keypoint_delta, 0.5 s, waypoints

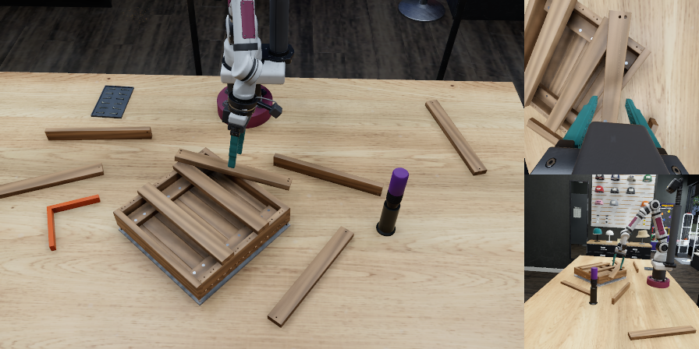R -78 952 924, -15 97 -17, 23 20 95, 52. Camera 1080, -1 74 67, 100 1 0

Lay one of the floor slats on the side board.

R495530493500501504501499504
